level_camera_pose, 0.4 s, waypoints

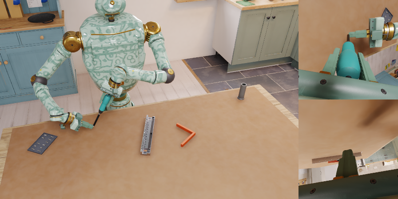R -358 1049 1158, 76 62 20, -26 0 97, 0. L -260 896 1184, -46 88 -13, -88 -45 12, 37. Base. Camera 1108, -1 60 80, 100 1 0
R411762539576562520474500597000 L435724546454588487412455512037 B500500500

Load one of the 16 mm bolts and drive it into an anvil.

L438719546453587487412454512027
